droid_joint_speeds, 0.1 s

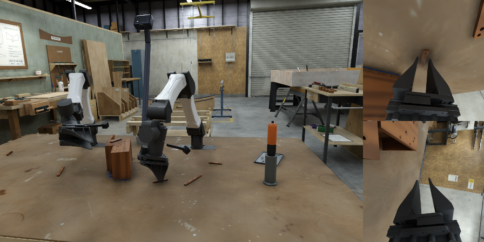R joints 19 13 121 -24 69 73, 497 -44 146, 71 63 -33, 13 33 93, 25. L joints 12 34 84 52 79 -47, 475 210 13, 13 -23 -97, 87 50 0, 26. Camera 1331 450 419, -96 -17 -21, -17 99 -3

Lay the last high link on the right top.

[0.00, 0.00, 0.00, 0.00, 0.00, 0.00, 0.67, 0.00, 0.00, 0.00, 0.00, 0.00, 0.00, 0.69]
